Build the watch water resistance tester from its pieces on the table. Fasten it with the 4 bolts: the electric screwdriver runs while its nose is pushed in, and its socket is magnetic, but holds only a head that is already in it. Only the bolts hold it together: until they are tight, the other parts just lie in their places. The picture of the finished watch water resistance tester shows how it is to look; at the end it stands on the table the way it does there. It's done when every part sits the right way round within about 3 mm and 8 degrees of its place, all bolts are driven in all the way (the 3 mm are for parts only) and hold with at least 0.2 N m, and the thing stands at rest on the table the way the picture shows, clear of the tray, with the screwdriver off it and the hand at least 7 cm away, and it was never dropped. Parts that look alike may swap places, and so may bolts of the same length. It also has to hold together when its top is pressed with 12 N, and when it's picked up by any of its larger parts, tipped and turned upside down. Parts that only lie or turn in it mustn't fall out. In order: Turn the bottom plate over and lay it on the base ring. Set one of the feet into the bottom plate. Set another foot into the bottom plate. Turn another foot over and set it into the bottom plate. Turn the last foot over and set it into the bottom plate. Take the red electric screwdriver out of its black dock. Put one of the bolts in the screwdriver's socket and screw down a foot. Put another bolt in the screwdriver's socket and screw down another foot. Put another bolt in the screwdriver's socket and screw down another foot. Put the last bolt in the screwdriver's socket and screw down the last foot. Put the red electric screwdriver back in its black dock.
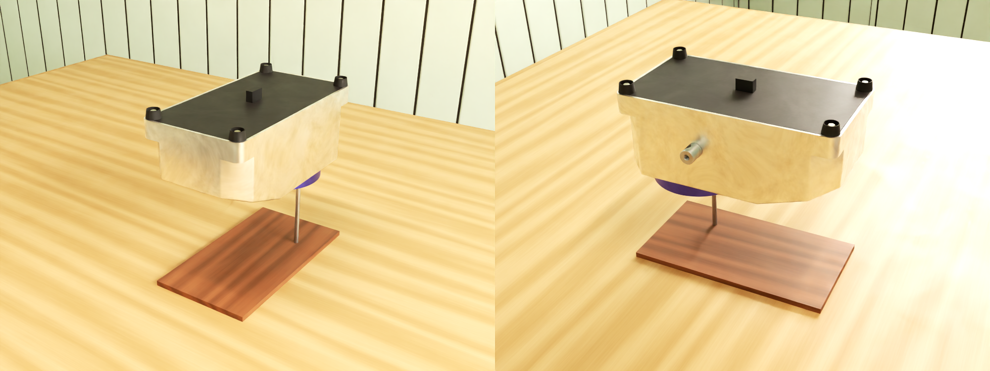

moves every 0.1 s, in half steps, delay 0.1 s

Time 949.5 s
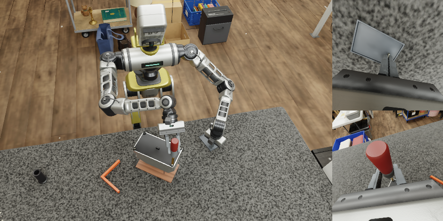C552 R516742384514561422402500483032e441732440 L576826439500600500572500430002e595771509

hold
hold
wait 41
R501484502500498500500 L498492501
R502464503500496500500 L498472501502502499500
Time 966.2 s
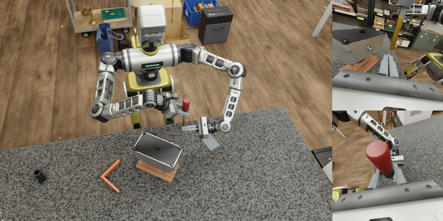C552 R532743439578561516520500402032e429748441 L529779438401516498498500600002e597723492

R498516497 L500498500
R500510500
R500506500
R500504500500508500500 L500500500500494500500
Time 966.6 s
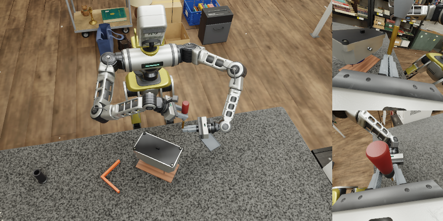C552 R531745439578560516520501402032e428749441 L530779438401517498498500600002e597723492

R499504498500524500500 L499498498498478501500
R499502498498534501500 L500496500498466501500
R500500500498538501500 L498496501500462503500
R500502497500540500500 L500496500500462503500
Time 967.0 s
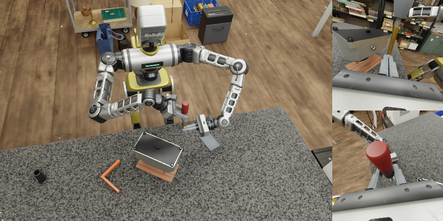C552 R531745438580561499498500400032e425748441 L529780438404516477477501597001e603722501

R500502497500540500500 L500496500500462500500
R499502498500538500500 L500496500500460500500
R499502498498538501500 L500496500500460503500
R500502500501528502500 L501496502500474503500
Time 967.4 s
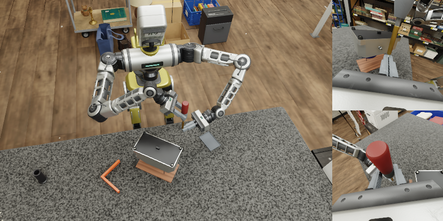C552 R531745438576560476469500405032e426746441 L529779438415517450449500586001e609727513

R500502500501506502500 L501496502498498501500
R500504500500490500500 L500498500498510501500
L499498498500508500500
hold
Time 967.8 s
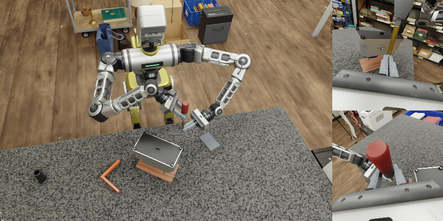C552 R531746438576560476469501405032e427746441 L529780438415516450450501587002e609727513

hold
hold
Le503512508
hold
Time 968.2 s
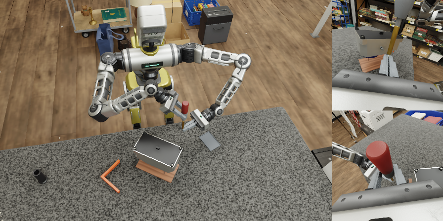C552 R531745438576560476469501405032e426746441 L529779438415517451450501587002e609728513

hold
hold
hold
hold
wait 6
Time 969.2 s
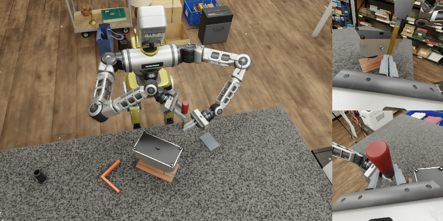C552 R531745438576560476469501405032e427746440 L529779438415517451450501587002e609728514

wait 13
R500500500
R500494500
R500488500
R500482500
R500480500
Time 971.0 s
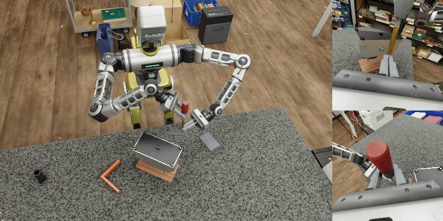C552 R531744438576561476469501405032e427745440 L529779438414516451450501587002e609728514

hold
hold
hold
R501498502
hold
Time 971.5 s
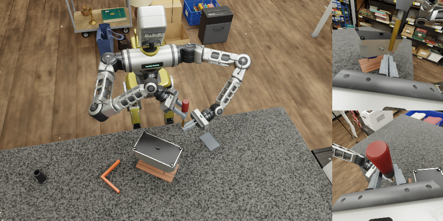C552 R531742438576561476469501405032e427744440 L529779438414516451450501587002e609728514

L500502500
hold
hold
hold
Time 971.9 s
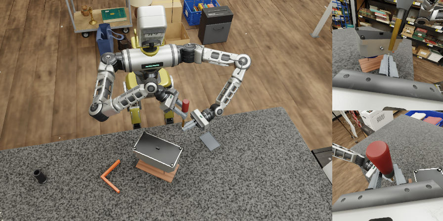C552 R531742438576561476469501405032e428744440 L529779438414516451450501587002e609728514

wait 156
R500502500
R499510498
R497514500
R498512501 L500498500
R500508500
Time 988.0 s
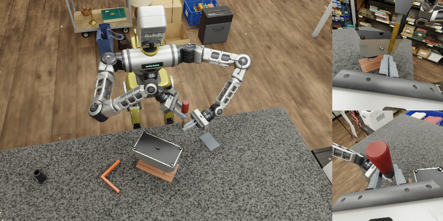C552 R531745438576561476469501405032e427746440 L529779438414516451450501587002e609728514

R500506500
R500504500501490502500 L500498500498510501500
R498504501500474503500 L498498501498526501500
R498502501500464500500 L500498500500536500500
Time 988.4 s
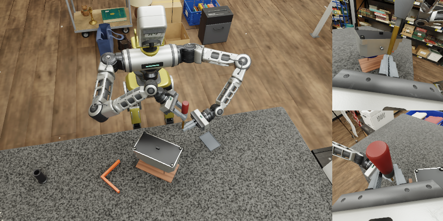C552 R531745438577561480475501403032e426747441 L529779438412516455455501589002e608726510

R498502501500460500500 L500498500500540500500
R500500503498460501500 L500498500500540500500
R500500503500462503500 L500498500501538502500
R500500503501462502500 L500498500500538500500
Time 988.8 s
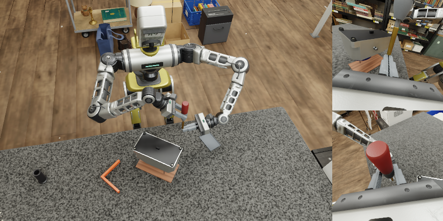C552 R531746438580561503503500400032e425748441 L529779438403517483483501598002e601724498

R500500503500460500500 L500500500500538500500
L500500500500524500500
R500498500500500500500 L501498502498500501500
R498498501500510500500 L500498503498488501500
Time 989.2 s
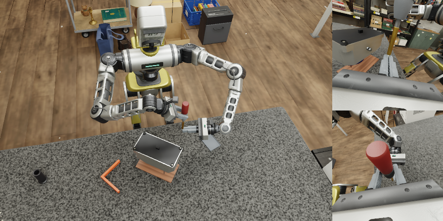C552 R531746438577561519524500403032e428749441 L529779438401517504504500600002e597724491

R498498501500508500500
hold
hold
hold
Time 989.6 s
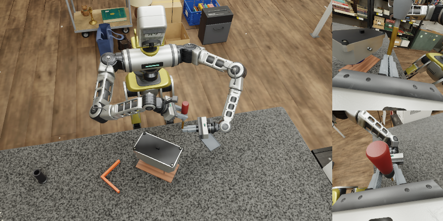C552 R531746438578561516519501402032e427749441 L529779438401516499499501600002e598724493

Le506508505
hold
hold
hold
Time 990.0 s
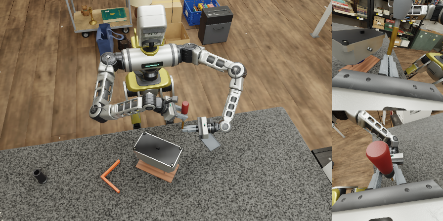C552 R531746439578561516519501402032e427748441 L529779438401516499499501600002e598725493

R500498500
hold
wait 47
L500500500500500500514
L500500500500500500508
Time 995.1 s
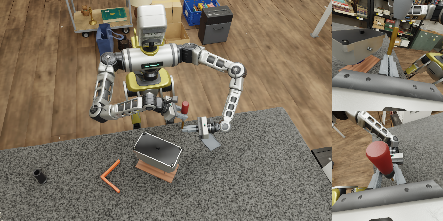C552 R531746439578561516519501402032e427748441 L529779438401516498499501600003e598725494

hold
hold
R498486501 L510498500
R497464500 L532496499
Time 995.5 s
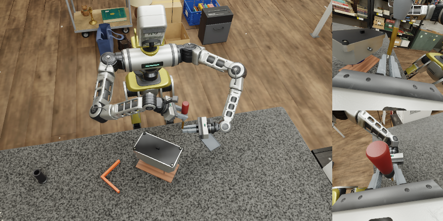C552 R531746439578561516519501402032e427748441 L529779438401516499499501600009e599725494

R480446497 L543478491
R450442492 L540450476500498500500
R419454487e450492502 L522428465
R403470486 L502416459
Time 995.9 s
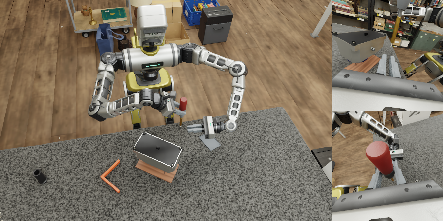C552 R524735437578561515519501402032e422743441 L538772435401516498498501600009e599722495

R401484485 L490412455
R398490485 L487408455500498500500
R397498483 L490416458
R397502483500498500500 L493422463
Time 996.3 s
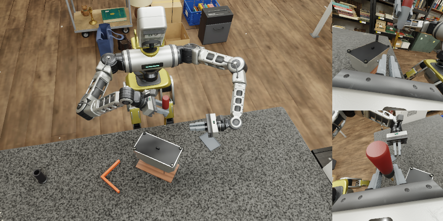C552 R502732434578561515519500402032e406745444 L536753426401517497497500600009e595714493

R408512485 L497432468
R422526487 L501446474e483478487
R447534491500500500500 L503466483500498500500
R473538497 L501486492
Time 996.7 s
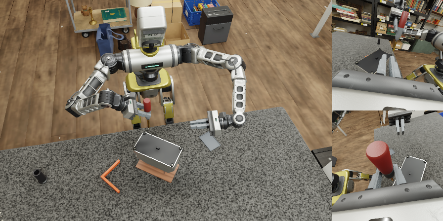C552 R484735431578560516519500402032e393748452 L536740419401517497497500600009e592710490

R493532500
R499514498
hold
hold
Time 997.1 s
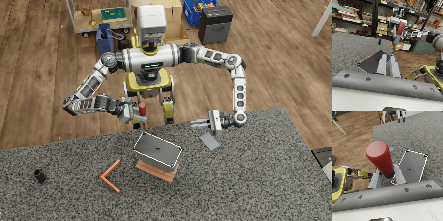C552 R482740431578560516520500402032e391751453 L536739419401517496496500600009e591710490

hold
hold
hold
hold
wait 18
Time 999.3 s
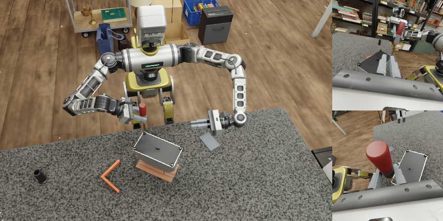C552 R482740431578561516520500402032e391751453 L536739419401517496496500600009e592710490

hold
hold
hold
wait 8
R497504500
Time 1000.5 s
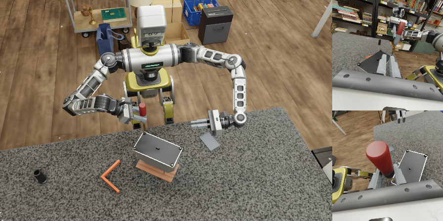C552 R482740431578561516520500402032e391751453 L536739419401517496496500600009e592710490

R496508501
R497508500
R499506498
R500506500
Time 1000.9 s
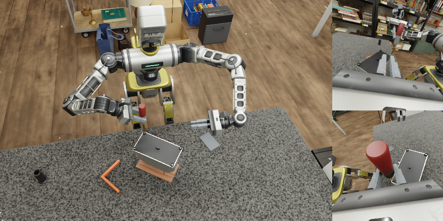C552 R482742430578560515520500402032e390752454 L536739419401517496496500600009e592710490

R498504501
R498502501
R498502501
R500504500
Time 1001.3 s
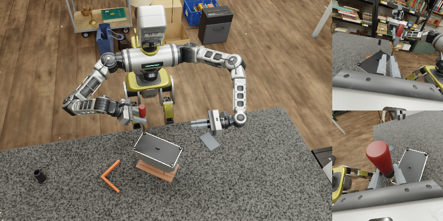C552 R482743431578560516520500402032e390752454 L536739419401517496496500600009e592710490

hold
R500502500
R500502500
hold
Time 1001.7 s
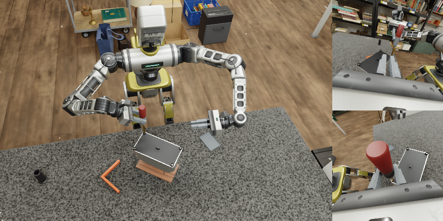C552 R482744430578561516520500402032e390752455 L536739419401517496496500600009e592710490

R498500501
hold
hold
Re505506497
